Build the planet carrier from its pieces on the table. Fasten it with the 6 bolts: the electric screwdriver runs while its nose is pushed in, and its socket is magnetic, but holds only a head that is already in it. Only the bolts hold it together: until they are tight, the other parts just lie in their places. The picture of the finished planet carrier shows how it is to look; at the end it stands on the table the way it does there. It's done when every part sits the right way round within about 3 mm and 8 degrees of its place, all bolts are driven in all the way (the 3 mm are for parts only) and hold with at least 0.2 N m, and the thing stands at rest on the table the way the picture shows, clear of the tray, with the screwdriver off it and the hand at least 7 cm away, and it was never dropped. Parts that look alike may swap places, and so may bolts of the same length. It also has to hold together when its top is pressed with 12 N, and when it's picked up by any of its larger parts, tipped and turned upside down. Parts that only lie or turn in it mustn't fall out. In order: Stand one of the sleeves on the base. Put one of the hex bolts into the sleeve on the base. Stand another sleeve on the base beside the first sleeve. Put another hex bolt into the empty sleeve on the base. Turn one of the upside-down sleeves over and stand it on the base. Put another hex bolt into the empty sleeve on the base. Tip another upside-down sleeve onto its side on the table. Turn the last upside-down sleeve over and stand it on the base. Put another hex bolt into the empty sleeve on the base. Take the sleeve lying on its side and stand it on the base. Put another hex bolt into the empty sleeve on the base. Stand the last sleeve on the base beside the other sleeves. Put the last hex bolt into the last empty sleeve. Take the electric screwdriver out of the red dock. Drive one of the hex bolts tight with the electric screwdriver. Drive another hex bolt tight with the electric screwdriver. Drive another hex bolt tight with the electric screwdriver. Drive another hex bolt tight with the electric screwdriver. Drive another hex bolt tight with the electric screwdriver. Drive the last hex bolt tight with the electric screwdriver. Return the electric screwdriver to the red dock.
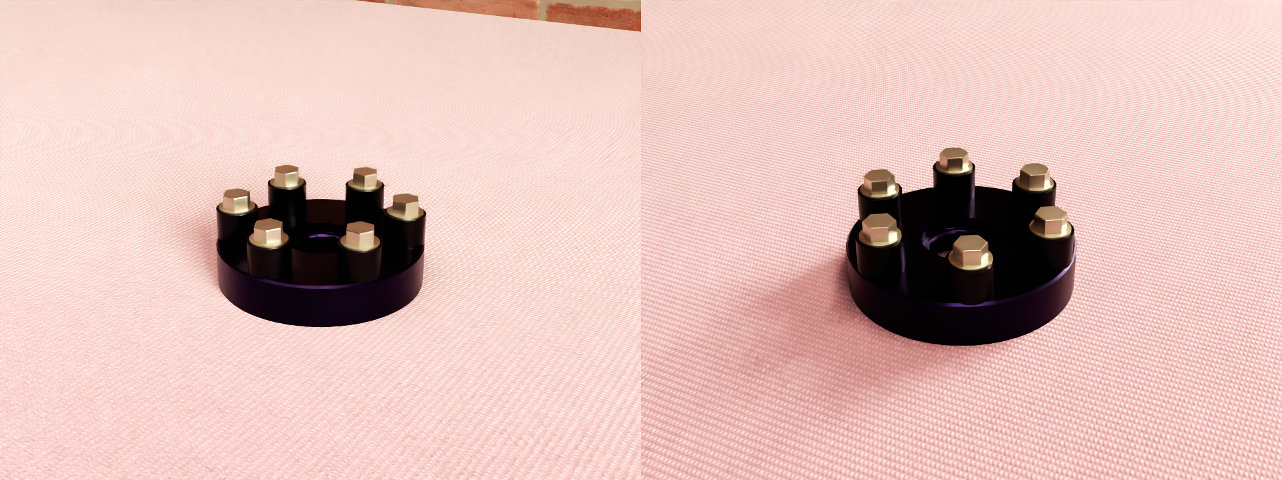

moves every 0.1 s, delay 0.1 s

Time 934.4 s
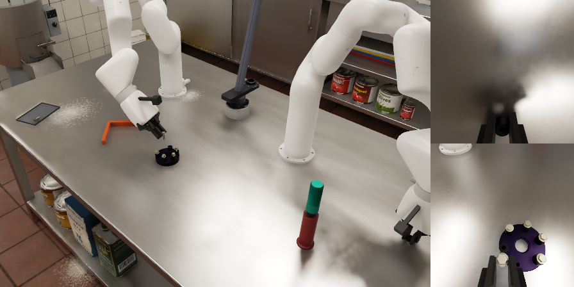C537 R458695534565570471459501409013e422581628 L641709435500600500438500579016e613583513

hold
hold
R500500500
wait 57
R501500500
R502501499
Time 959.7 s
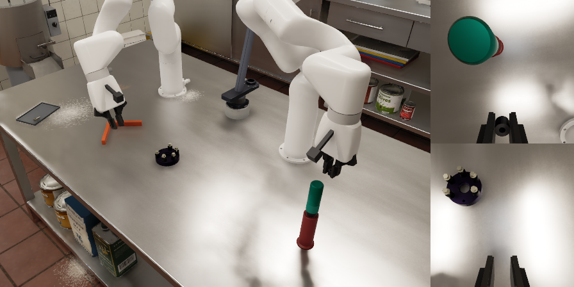C537 R419683533528592472427502432018e440574631 L580662451500600499434500575016e536586548

R452496508512513508500 L450502522500499500500e494521537
R451498511512513507500 L450502522501498501500
R453499511512513506500 L449502523
R453500514512513506500 L448502524501499501500
R454502516513513505500 L447504527500499500500
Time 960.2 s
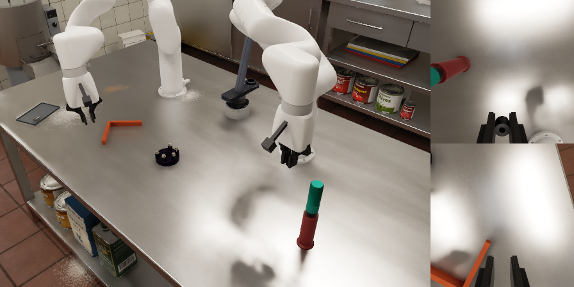C537 R394682537511599487412503452018e432576629 L554663461500600500432500573016e532597566

R456503518513513505500 L448505529500498500500
R457505521513513504500 L449506530
R460504522513513503500 L452506529501499501500
R460504525514513503500 L451505531501499501500
R461505527514513502500 L453505531
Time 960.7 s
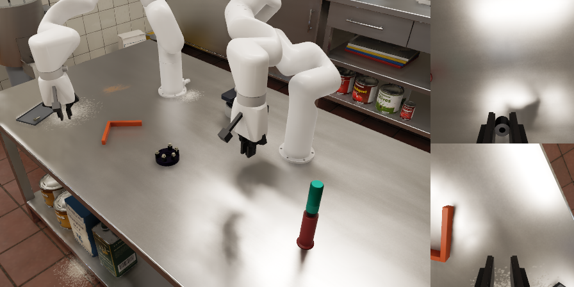C537 R370684546502600508403504475018e422582625 L527666475501600500431501572016e536608581

R461507528514513501500 L454506532500499501500
R461509528514513500500 L457508532500498501500
R461509528514513500500 L456508532e516503511
R462509528513513500500 L457510533501499500500e522486505
R462510530513513499500 L457511534500499500500e521482501
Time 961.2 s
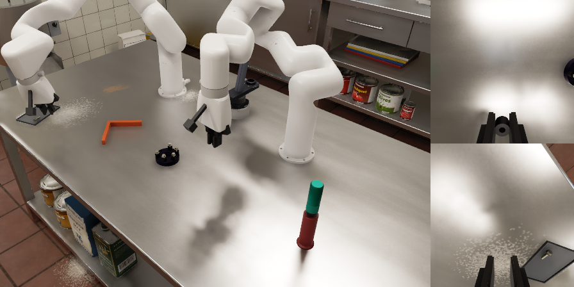C537 R349687561505595532400505500018e410592618 L503669491500600500429500570016e542614590

R464510530513513498500 L458512534500498500500e517486500
R464510529513512497500 L457512537e512490500
R468511526511510498500 L457511537500499501500
R474513522509509498500 L457512537500499501500
R484512513506506498500 L460515532
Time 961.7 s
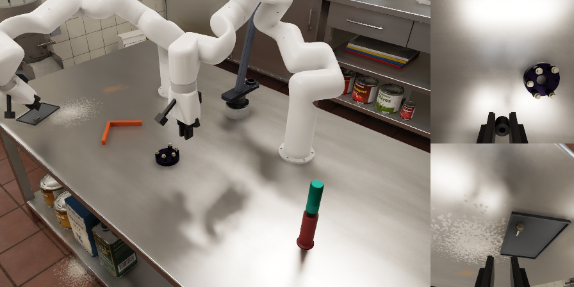C537 R330692575517585549403505523018e398611610 L480675509500600500427500569016e549608590

R492511506504503499500 L462519530500499500500e493497495
R496508502502501500500 L466525529500499501500
L470532525
L479537519e490504497
L487534511500499500500e492499495
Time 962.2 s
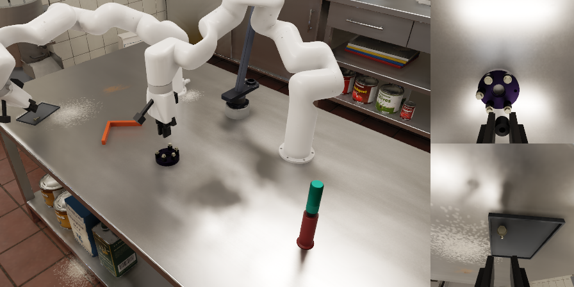C537 R325697579521582553405505530018e395623606 L462687525500600500426500567016e545610589

L494525504500499501500
L498518501
L500510498
hold
hold
